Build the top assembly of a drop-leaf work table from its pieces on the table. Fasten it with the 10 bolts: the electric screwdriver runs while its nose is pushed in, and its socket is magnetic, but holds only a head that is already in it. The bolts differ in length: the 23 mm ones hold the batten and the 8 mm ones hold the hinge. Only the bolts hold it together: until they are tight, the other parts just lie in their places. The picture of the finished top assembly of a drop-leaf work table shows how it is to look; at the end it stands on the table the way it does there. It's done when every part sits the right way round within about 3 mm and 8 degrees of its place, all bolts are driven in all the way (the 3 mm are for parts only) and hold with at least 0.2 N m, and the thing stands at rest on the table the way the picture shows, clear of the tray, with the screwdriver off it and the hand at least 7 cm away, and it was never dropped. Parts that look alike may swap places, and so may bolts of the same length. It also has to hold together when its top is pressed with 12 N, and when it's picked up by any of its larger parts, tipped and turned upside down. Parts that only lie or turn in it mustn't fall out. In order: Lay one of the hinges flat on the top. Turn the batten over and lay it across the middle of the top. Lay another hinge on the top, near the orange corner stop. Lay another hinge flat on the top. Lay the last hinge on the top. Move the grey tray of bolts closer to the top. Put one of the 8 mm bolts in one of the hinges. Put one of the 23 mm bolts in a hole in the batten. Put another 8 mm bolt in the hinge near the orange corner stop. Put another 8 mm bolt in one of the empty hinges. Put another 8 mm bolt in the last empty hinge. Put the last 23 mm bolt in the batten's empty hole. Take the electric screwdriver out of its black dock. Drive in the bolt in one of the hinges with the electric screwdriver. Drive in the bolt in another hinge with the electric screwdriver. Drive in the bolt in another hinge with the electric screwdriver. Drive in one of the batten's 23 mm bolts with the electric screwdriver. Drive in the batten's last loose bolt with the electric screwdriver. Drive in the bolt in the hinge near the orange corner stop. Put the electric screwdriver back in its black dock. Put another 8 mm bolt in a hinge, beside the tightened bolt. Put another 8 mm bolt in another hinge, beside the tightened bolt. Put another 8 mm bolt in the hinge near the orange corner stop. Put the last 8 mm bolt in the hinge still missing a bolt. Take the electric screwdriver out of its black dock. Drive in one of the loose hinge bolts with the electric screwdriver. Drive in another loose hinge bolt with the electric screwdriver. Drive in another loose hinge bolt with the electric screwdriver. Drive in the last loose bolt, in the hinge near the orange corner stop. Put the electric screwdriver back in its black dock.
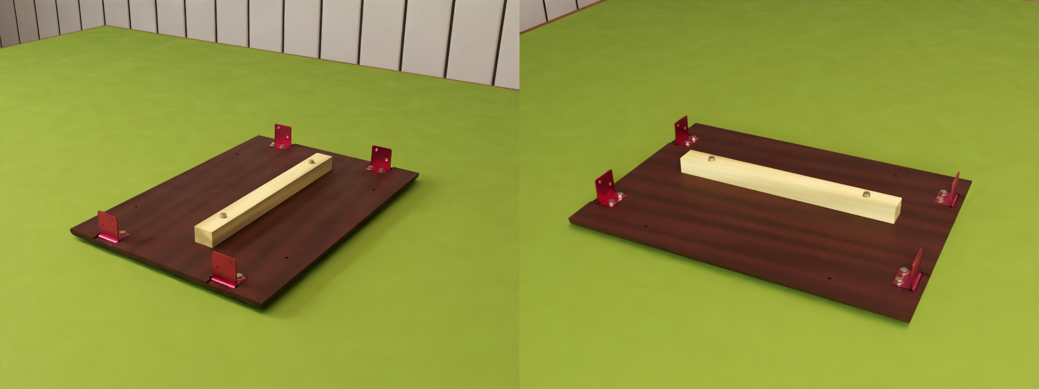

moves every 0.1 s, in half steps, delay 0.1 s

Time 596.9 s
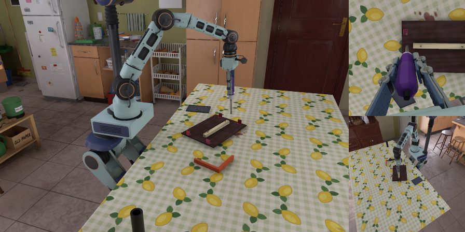C526 R576634596506600498452501412029e486539576

R561514472493502513500
R544524481495500509500
R525524490
R508520497500500500500
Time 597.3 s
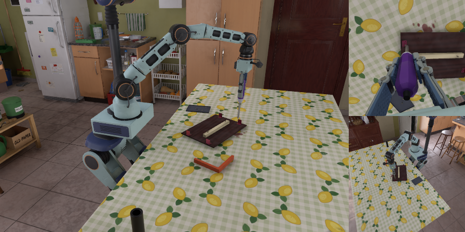C526 R588638591495600494453492412029e505556578

R497508500
R499500501
hold
hold
R500498500
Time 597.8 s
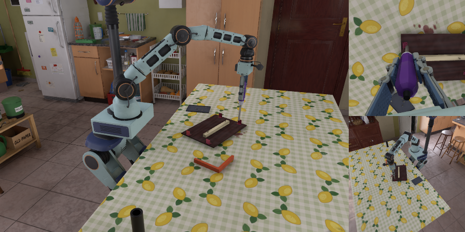C526 R588640591496600494453493412029e506557578

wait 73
R496504499503500497500
R489510498505500494500
R484512496510500493500
R484512496510500493500
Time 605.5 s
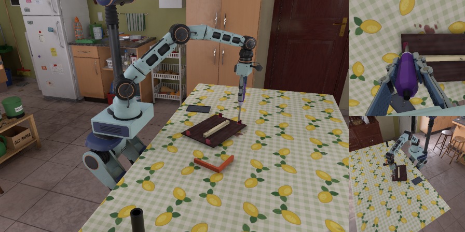C526 R587642590498600496452495412029e504554577

R490508496
hold
hold
hold
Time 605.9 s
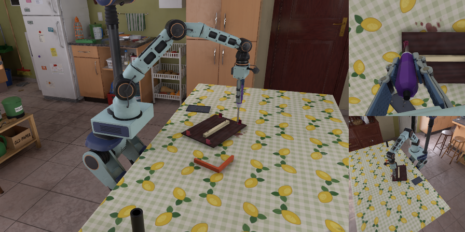C526 R585643590501600500452501412029e500550575

hold
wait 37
R500502500
R500504500
R500504500
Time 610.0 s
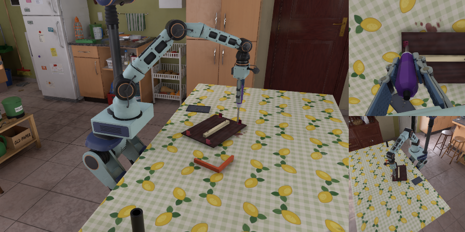C526 R585644590501600500452501412029e501551575

R500502500
R500502500
R500504500
hold
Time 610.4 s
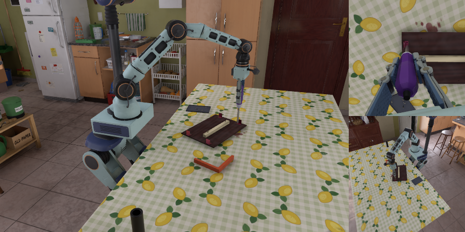C526 R585645590501600500452501412029e501551575

R499504499500500500500
hold
hold
hold
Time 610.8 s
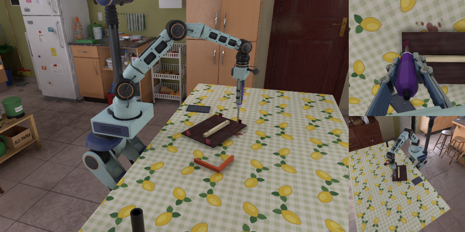C526 R585645590501600501452502412029e501551574

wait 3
R500506500
R500512500
R500514500
R500514500
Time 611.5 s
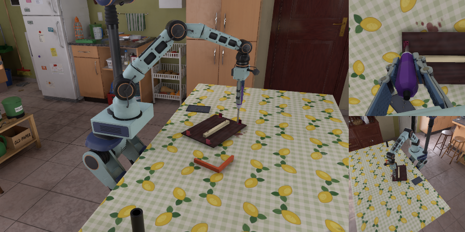C526 R585645590501600501452501412029e501551575

hold
hold
R500512500
hold
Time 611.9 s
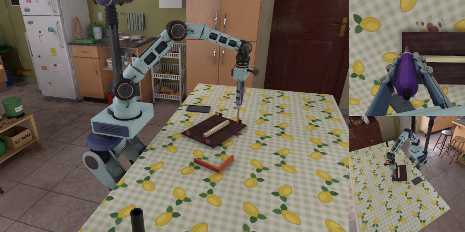C526 R585646590501600501452501412029e501551575

hold
R499512499
hold
R500514500
hold
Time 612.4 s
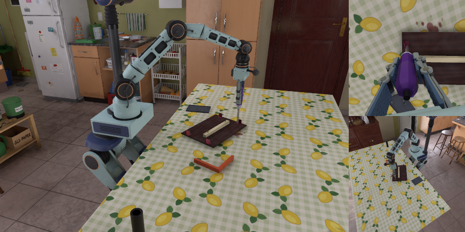C526 R585646590502600501452502412029e501551574

hold
R499512499
hold
hold
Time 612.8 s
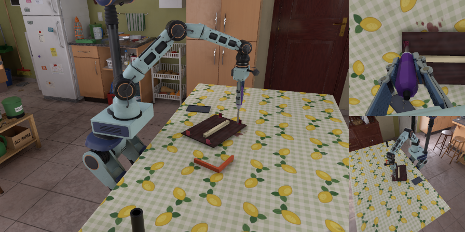C526 R585646590501600501452502412029e501551575

R500514500
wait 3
R500512500
hold
hold
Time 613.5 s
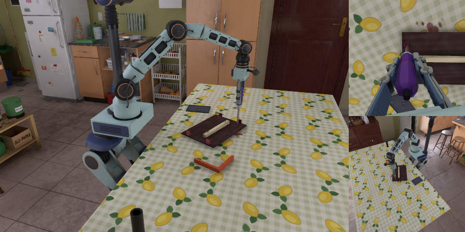C526 R585646590501600501452502412029e501551575

hold
hold
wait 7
Re505500486
hold
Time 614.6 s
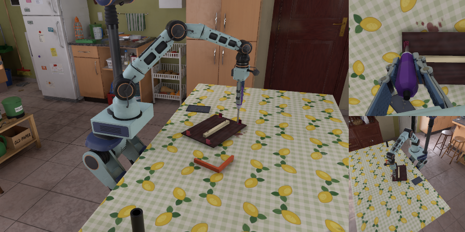C526 R585646590501600501452502412029e501551575

R500512497
hold
hold
hold
R500506500
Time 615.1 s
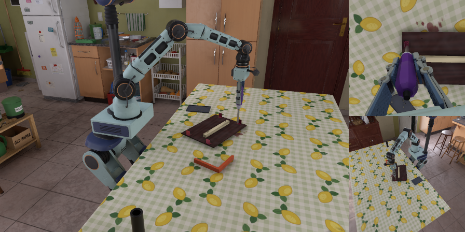C526 R585646590501600501452502412029e502551572

R504492501494500503500
R510482504490500505500
R516482504488500508500
R513482501490500507500
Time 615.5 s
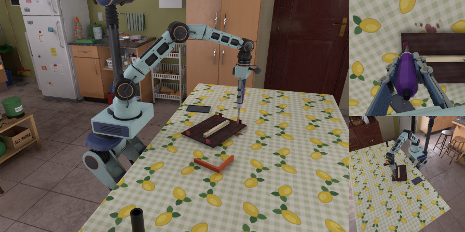C526 R587643590498600497453497412029e503553574

hold
R501496501
R500496503
R500498503499500499500
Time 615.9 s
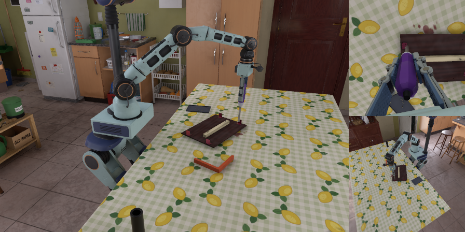C526 R588642590496600494452493412029e507557576

R500498500
hold
hold
hold
hold
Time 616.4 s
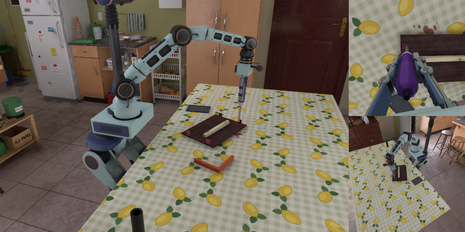C526 R588642590496600493452492412029e506557576

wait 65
R494502497504500498500
R487506496510500495500
R483506495512500492500
R487504496511500494500
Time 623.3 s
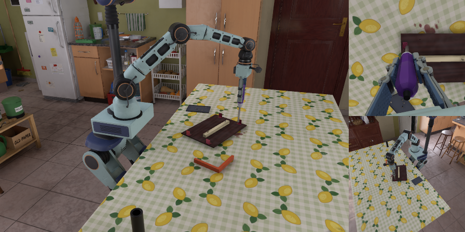C526 R587643590498600496452496412029e504554574

R491502498506500497500
hold
hold
hold
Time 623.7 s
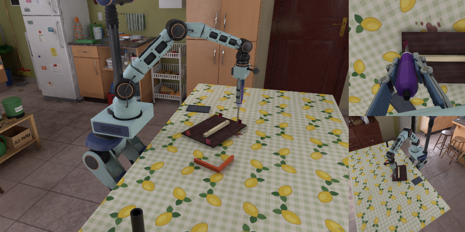C526 R585644590501600502452502412029e501550572

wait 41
R501502499
R503504497
R501504499
hold
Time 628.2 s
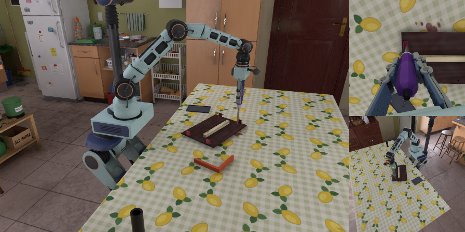C526 R585645589501600501452502412029e502550572

R501502499500500500500
R501502499
hold
hold
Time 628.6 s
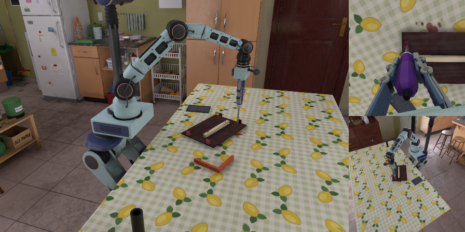C526 R585645589500600502452502412029e502551572

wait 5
R500504500
R500508500
R500512500
R500514500
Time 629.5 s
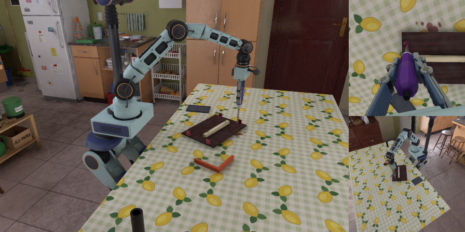C526 R585645590501600502452502412029e502551572

hold
R501512499
hold
hold
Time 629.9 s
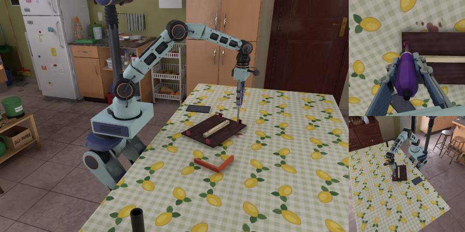C526 R585646590501600502452502412029e502551572

hold
R500512500
hold
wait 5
R501514499
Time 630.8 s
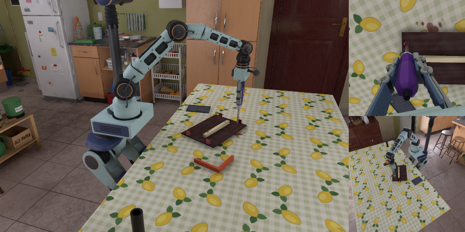C526 R585646590501600502452503412029e502551572

hold
hold
R500512500
hold
hold
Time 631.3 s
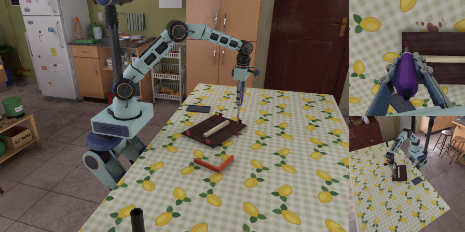C526 R585646590501600503452503412029e502551572

hold
hold
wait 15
R503504500497500500500
R506490503493500502500
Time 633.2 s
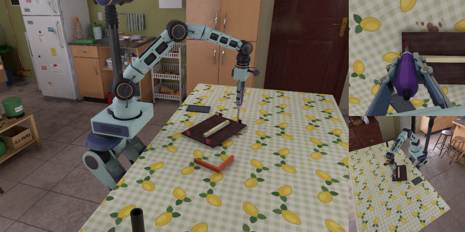C526 R585646590501600503452503412029e502551572

R510482504489500506500
R514480505486500506500
R514482505490500505500
R506492503496500502500
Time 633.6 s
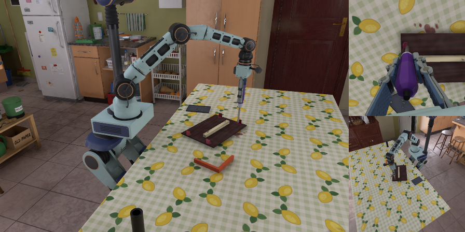C526 R587643590497600495453495412029e505555575

hold
hold
hold
hold
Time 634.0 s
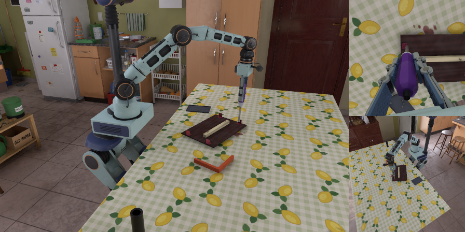C526 R588642590496600494453492412029e506557576

hold
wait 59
R493502499503500497500
R487506499508500494500
R486506498510500493500
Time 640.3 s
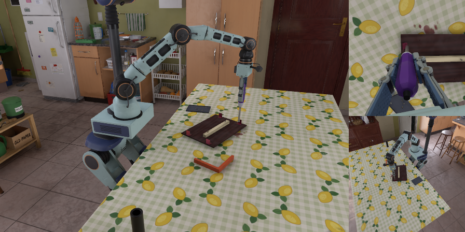C526 R587643590498600495453495412029e505556575

R489504498508500494500
R493502499
R497498500
hold
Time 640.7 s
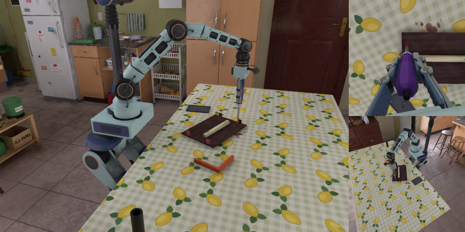C526 R585644590501600500452501412029e501550573

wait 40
R500500500
R500502500
R500504500
R500504500
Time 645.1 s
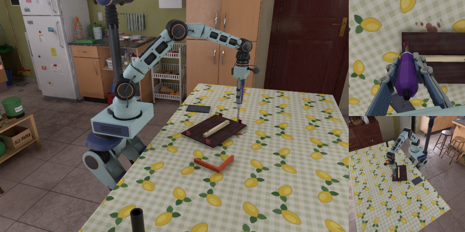C526 R585644590501600500452500412029e501551573

hold
R500502497
hold
hold
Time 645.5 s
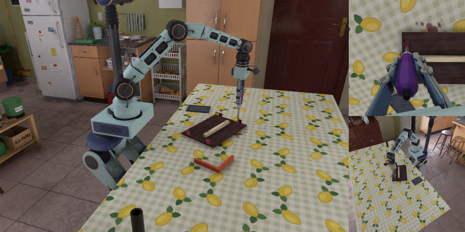C526 R585645590501600500453501412029e502551573

R500504500
hold
hold
hold
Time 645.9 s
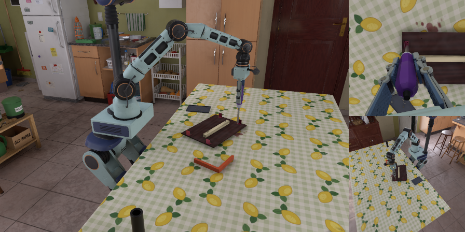C526 R585645590501600500452501412029e502551573

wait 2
R500506500
R500510500
R500514500
R499514499
R500512497
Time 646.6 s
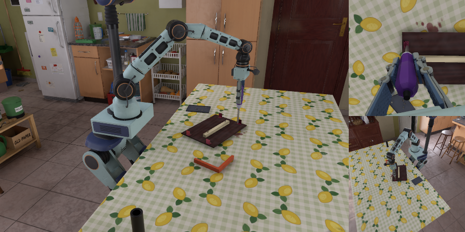C526 R585645590501600500452501412029e502551573

hold
hold
R499512499
hold
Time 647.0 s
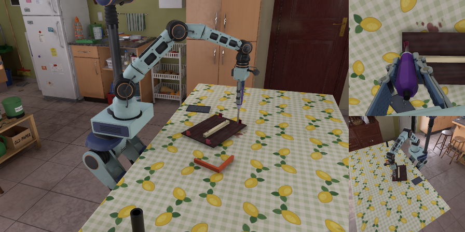C526 R585646590501600501453501412029e502551573

hold
R500512497
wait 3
R500514500
hold
hold
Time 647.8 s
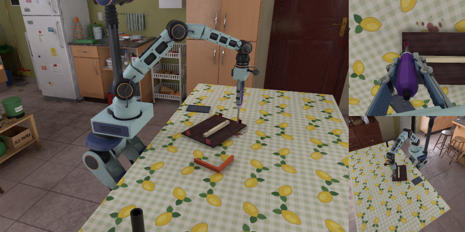C526 R585646590501600501453502412029e502551573

R500512497
hold
hold
hold
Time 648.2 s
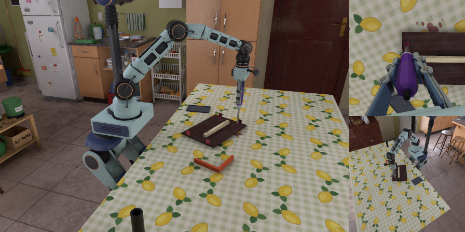C526 R585646590501600501453502412029e502551573

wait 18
R503502500494500503500
R506488503493500505500
R510484501489500506500
R514480499488500508500
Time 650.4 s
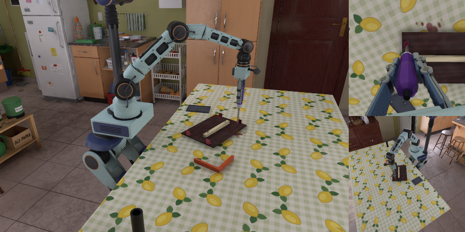C526 R586645590499600499452499412029e503553573

R511484500492502506500
R506494500
hold
hold
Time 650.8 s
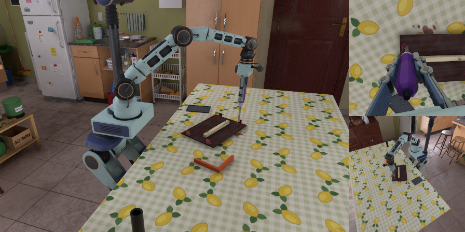C526 R588642590495600493452491413029e507558576

hold
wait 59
R497500503
R493504507500498497500
R492506512501498496500
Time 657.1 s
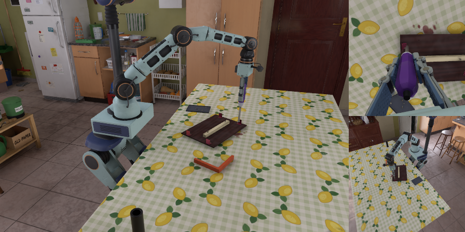C526 R588642590495600493452492413029e507558576

R491504513501500496500
R493504507501500496500
R497500503
hold
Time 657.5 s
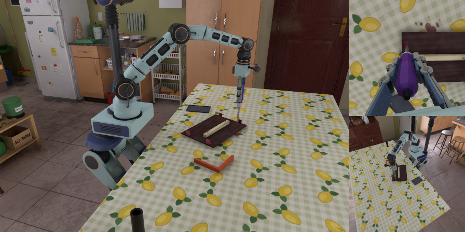C526 R586644593499600494453494412029e504554577

hold
hold
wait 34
R499500499
R499504499
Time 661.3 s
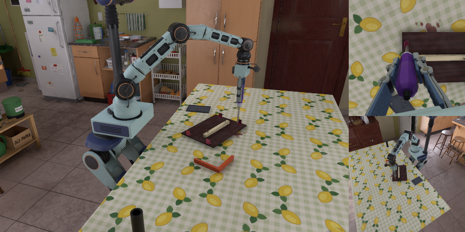C526 R586644593499600494453494412029e504554577

R500504500
R500502500
R500500500
R500500497
